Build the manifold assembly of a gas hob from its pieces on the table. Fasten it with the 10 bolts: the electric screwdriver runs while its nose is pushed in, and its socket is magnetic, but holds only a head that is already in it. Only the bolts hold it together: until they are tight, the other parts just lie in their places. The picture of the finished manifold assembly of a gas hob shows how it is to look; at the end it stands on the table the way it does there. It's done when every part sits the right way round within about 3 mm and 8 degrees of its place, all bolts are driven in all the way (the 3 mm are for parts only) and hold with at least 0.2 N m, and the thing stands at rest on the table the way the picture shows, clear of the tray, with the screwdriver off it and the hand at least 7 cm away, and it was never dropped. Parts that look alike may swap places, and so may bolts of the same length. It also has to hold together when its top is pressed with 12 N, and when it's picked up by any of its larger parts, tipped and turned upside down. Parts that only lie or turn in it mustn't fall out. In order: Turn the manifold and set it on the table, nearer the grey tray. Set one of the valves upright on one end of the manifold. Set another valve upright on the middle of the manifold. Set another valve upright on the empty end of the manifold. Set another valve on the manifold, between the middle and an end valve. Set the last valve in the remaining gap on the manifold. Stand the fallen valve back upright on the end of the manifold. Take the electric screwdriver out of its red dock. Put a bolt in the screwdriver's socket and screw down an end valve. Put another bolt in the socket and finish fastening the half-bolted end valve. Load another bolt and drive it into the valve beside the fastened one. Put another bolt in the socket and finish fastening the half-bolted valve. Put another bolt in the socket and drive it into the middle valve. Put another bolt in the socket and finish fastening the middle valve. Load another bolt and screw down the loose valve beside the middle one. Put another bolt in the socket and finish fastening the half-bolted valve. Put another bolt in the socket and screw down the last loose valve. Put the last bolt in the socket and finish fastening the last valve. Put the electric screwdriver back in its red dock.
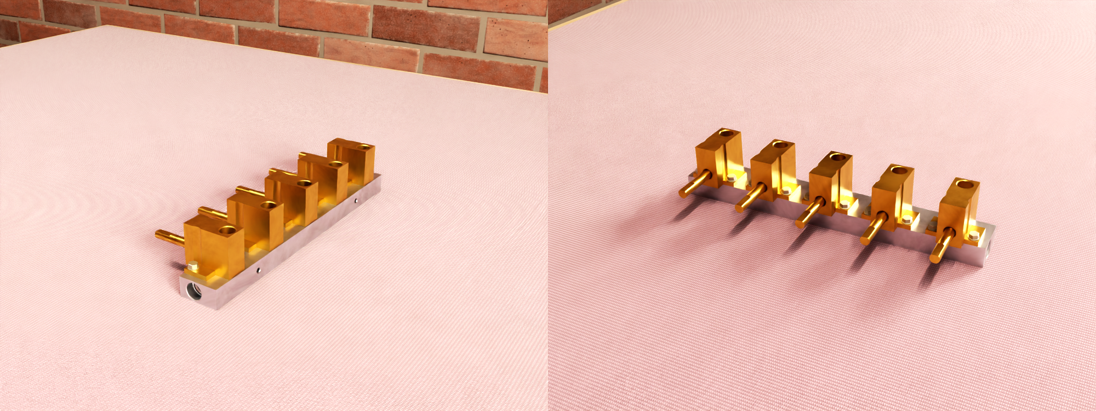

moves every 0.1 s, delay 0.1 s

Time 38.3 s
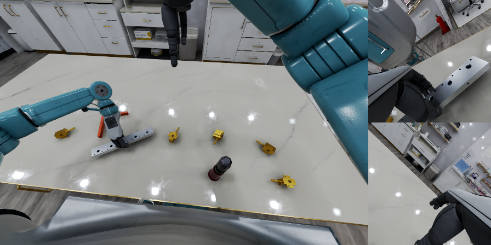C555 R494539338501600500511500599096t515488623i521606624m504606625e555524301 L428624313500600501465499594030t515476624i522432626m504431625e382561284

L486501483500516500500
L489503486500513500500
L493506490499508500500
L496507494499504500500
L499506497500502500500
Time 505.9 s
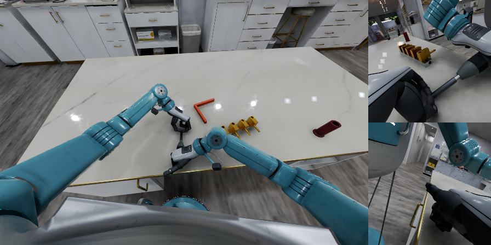C554 R491634285478592466402480510000t566595579i522531568m505529566e584597263 L496634330498589455400499503000t517459605i519447608m507455563e435586297

hold
hold
hold
hold
hold
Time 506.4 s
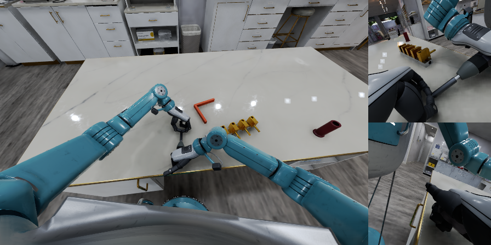C554 R491634285478592466402480510000t566595579i522531568m505529566e584597263 L496634330498589455400499503000t517459605i519447608m507455563e435586297

hold
hold
Lt503488495
hold
Lt503489495
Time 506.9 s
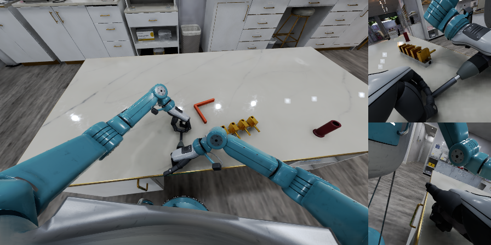C554 R491634285478592466402480510000t566595579i522531568m505529566e584597263 L496634330498589455400499503000t517459606i519446608m507455563e435586297

hold
Lt503490496
Li503514489
Lt503491497i503513490m500500501
Lt503492497i503512491
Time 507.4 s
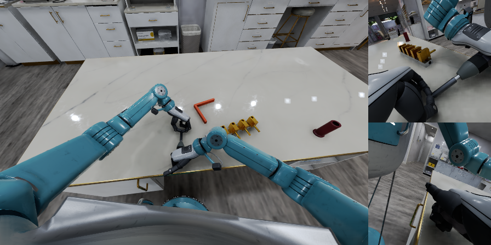C554 R491634285478592466402480510000t566595579i522531568m505529566e584597263 L496634330498589455400499503000t518459606i519446608m507455563e435586297

Lt502493498i502511492m500500502
Lt502494498
Lt502495499i502509493m500500502
hold
Li501510492
